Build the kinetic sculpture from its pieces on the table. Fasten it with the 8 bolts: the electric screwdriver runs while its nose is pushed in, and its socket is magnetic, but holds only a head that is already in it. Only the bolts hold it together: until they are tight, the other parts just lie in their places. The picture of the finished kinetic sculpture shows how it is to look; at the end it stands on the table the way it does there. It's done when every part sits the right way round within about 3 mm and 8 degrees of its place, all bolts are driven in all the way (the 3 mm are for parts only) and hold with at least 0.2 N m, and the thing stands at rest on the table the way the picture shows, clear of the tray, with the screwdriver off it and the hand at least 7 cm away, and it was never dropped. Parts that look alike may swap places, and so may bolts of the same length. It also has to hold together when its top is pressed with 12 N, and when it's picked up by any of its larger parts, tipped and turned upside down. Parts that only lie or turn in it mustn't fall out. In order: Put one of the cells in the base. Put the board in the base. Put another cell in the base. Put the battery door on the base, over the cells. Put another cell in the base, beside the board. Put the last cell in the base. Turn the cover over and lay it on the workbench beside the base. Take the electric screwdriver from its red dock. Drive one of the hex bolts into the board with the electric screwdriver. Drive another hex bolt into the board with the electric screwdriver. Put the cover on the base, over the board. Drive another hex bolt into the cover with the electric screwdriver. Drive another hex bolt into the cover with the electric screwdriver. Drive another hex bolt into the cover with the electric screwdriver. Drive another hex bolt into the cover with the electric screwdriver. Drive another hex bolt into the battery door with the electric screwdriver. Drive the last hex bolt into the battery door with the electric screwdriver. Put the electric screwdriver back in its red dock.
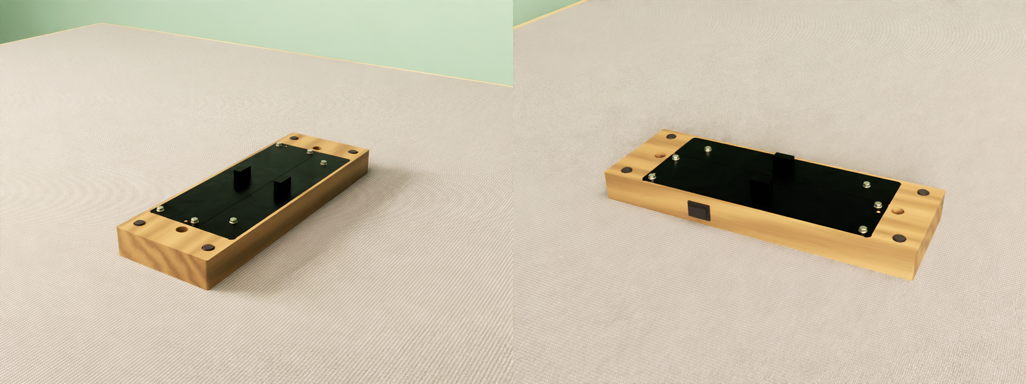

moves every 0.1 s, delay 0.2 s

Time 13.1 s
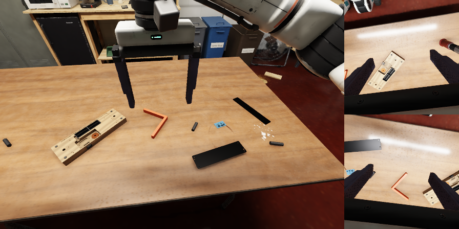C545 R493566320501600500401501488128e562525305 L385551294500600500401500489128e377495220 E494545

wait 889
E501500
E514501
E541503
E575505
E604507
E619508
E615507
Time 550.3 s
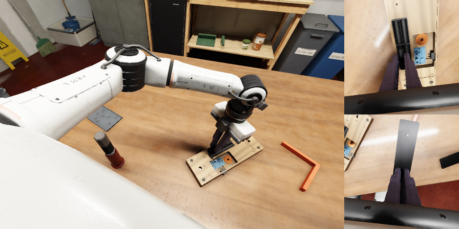C550 R598580269499600500582501442007e627536204 L540634315487599493546500411013e475553322 E528550

L503501502
hold
L502499501
hold
L502500501501500498500
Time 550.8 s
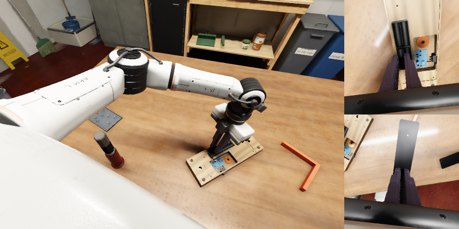C550 R598580269499600500582501442007e628536204 L541636315487599493546500411013e476554322 E528550

L502501501503500496500
L501501501504500493500
L501501501504500492500
L501501500503500493514
L501500500501500496506
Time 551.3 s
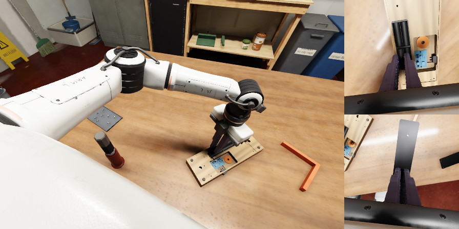C550 R598580269499600500582501442007e628536204 L541636315494600497546500411013e471554324 E528550

L501500500
hold
hold
hold
hold
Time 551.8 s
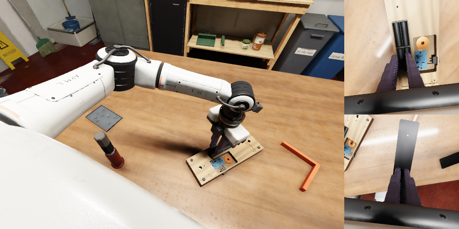C550 R598580269499600500582501442007e628536204 L541636316499600499546500411019e469554325 E528550

hold
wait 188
E488500
E462500
E428500
E396500
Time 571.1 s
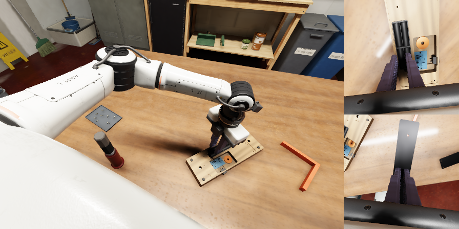C550 R597580271499600500583501444007e628536207 L539636316499600499548499412019e466554324 E527550

E373500
E363500
E367499
E386499
E416500
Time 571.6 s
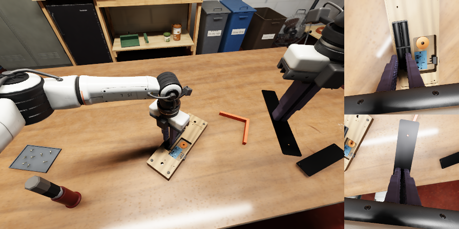C550 R556580318499600500600501500007e618536283 L483636323500600498589499455019e418554288 E493550

hold
hold
hold
hold
hold
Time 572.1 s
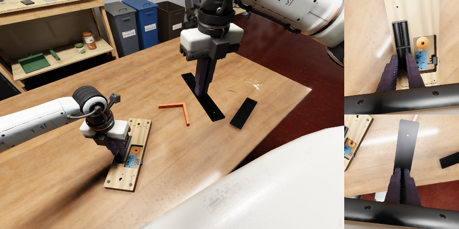C550 R521580332499600500593501536007e591536321 L450636311500600498599499489019e402554256 E472550

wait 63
R499501499500499500500 L500499500
R495504497500493500500e497497501 L500493499
R488509494500485500500e493495503 L498485499
R478514489500474500500 L492477496
R470520486500464500500 L484474492
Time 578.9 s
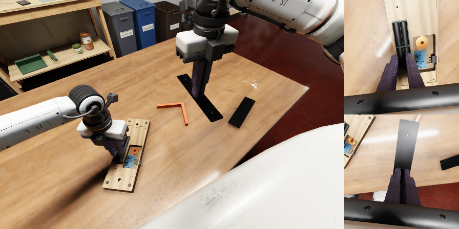C550 R518582331500600499589501546007e589535322 L449632310500600498599500489019e401552255 E472550

R465524485500459501500 L471480487
R464526484500458501500 L461489482500500500500
R465525484500458501500 L456494481
R465524484500458501500e467508507 L454495481
R466524484500458501500 L455496480500500500500
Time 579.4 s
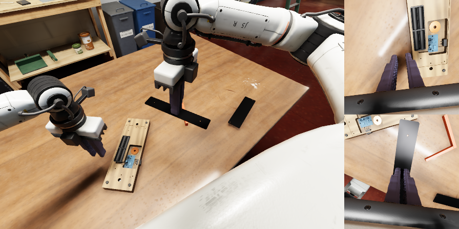C550 R500595323500600499534501594007e573540328 L433623303500600499599500489019e389547244 E472550

R467525483500458501500 L455497479
R467525483501458501500 L456498479
R466524484501458501500 L456498479
R465524485500458500500 L455498478500500500500
R465526485500457500500 L456498478
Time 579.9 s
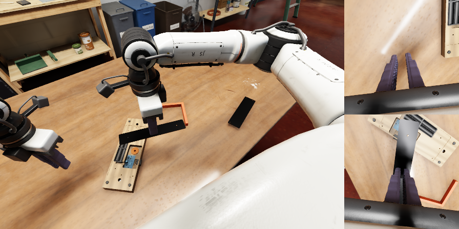C550 R481608314500600500456501590007e554546330 L408622292500600500599500489019e377545224 E472550

R465526484500457501500 L460500481e492494472
R467526483500458501500 L465501485
R469524484500461501500 L475501490
R473521486500467501500 L485502494
R482515491500478501500 L493500497
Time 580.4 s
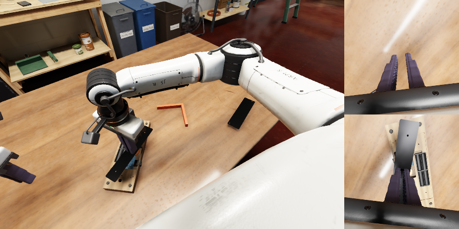C550 R463624306501600500405501532007e534553326 L388623283501600500599499489019e373545210 E472550

R491511495500488501500 L498500499
R496505498500495501500
hold
hold
hold
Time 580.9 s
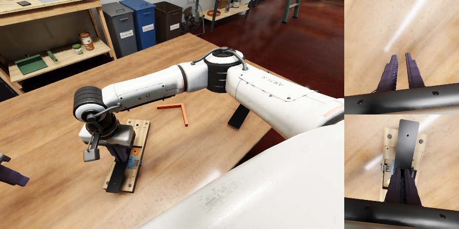C550 R457629303500600500401500510007e529555324 L387623282500600500599500489019e373545209 E472550

hold
L500500500501500500500
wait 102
R499501503
R497503509500500499500
R494504518501500498500
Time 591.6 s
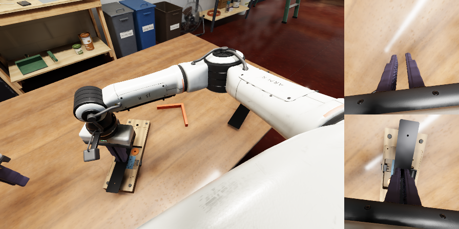C550 R457629304500600500401500510007e529555324 L387623282500600500599500489019e373545209 E472550

R491504528502500498500
R491506530502500498500
R495510524501500497500
R498511515501500497500
R499510507502500498500
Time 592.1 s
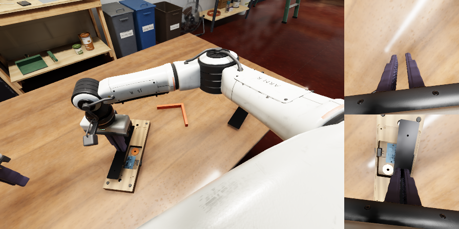C550 R454633316505600501401505510007e525555322 L387623282500600500599500489019e373544209 E472550

R499507502501500499500
R499505500
R500503500
hold
R500500500
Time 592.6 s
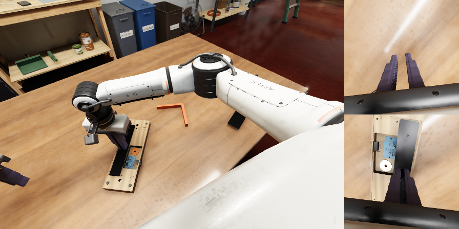C550 R453636318508600502401507511007e523556321 L387623282500600500599500489019e373544209 E472550

R499500499
R499500498
R500500498
R500500498
hold
hold
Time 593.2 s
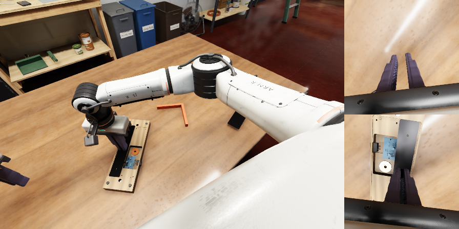C550 R453636317507600502401507511007e523556320 L387623282500600500599500489019e373545209 E472550

hold
R500501500499500500500
R500502500498500500500
hold
R498501500
R497500500
R497500501
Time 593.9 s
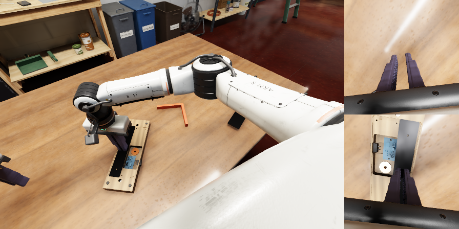C550 R453637317507600500401507511007e522557320 L387623282500600500599500489019e373544209 E472550

R498500500500500500500
hold
R500500500500500501500
R500500500500500503500
R500501500501500504500
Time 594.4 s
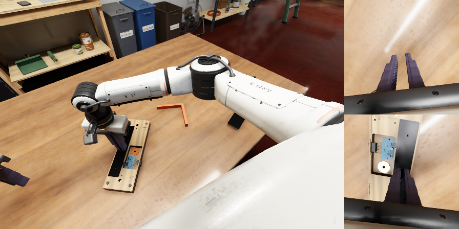C550 R452637317508600500401507510007e522557320 L387623282500600500599500489019e373545209 E472550

R500501500501500504500
R501502501500500503500
hold
hold
hold
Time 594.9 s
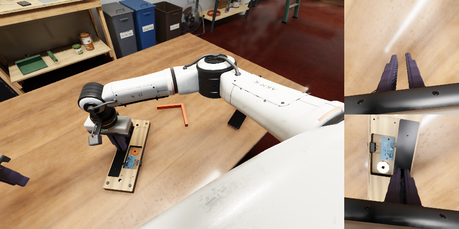C550 R452637318501600501401501510007e526557322 L387623282500600501599500489019e373545209 E472550

R501502500500500500500
hold
hold
hold
hold
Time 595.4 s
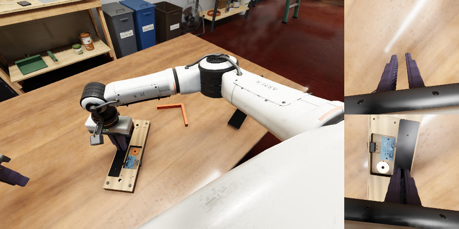C550 R452637317500600501401500510007e527557322 L387623282500600501599500489019e373545209 E472550

hold
hold
hold
hold
hold
hold
hold
hold
hold
R501502500
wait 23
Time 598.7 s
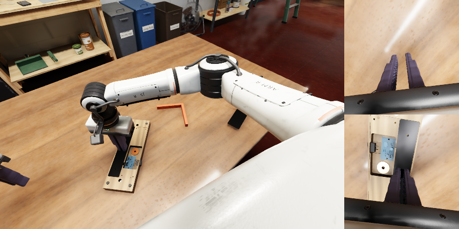C550 R452638317501600500401500510007e527558322 L387623282500600500599500489019e373545209 E472550

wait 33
R500498500
R500493500
R500488499
R502486496
R504487491
R506488485
R508490479
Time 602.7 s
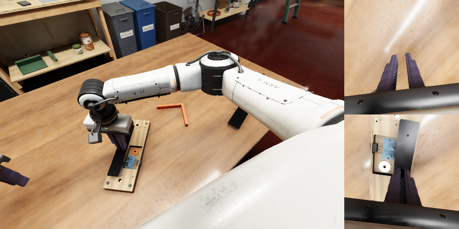C550 R453633316500600501401500510007e528555323 L387623282500600500599500489019e373544209 E472550

R511492475500500499500
R510494479
R506497486
R503499494
R501500498
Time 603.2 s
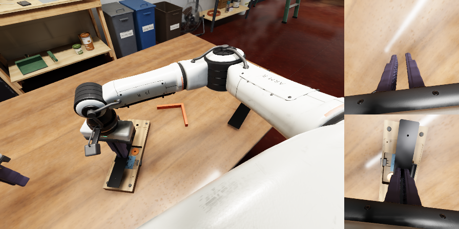C550 R457628305501600501401501510007e530554324 L387623282500600501599500489019e373545209 E472550

hold
hold
hold
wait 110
R498501505
R495502511
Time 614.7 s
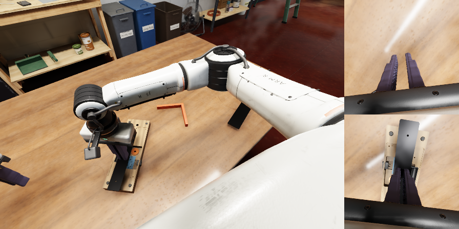C550 R458628304501600501401501510007e530554324 L387623282500600500599500489019e373545209 E472550

R491504519500500499500
R489507527499500498500
R490510525499500497500
R493513516499500497500
R496512507500500498500
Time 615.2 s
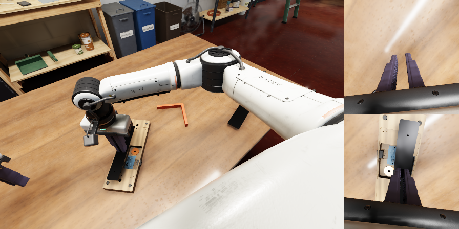C550 R454631315505600499401505510007e525554322 L387623282500600500599500489019e373544209 E472550

R498509502500500499500
R499506500
R500504500
R500502500
hold
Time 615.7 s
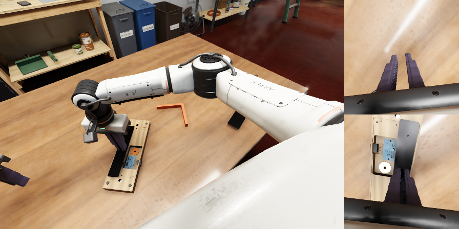C550 R452636317507600499401507510007e522556320 L387623282500600500599500489019e373545209 E472550

R500500501
R500501503
R501501503
R501501502
hold
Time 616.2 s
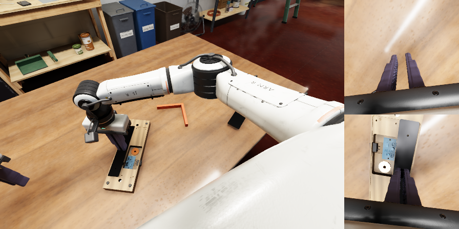C550 R453636317507600498401507510007e523556320 L387623282500600500599500489019e373544209 E472550

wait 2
R501501500
R501502500501500499500
R501502500502500499500
R500501500
R499501500
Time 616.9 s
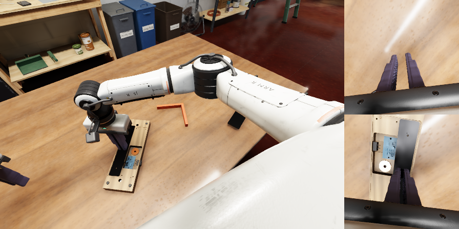C550 R453637318507600500401507510007e522556320 L387623282500600500599500489019e373545209 E472550

R498501500
R497500499
hold
hold
R499501500500500502500
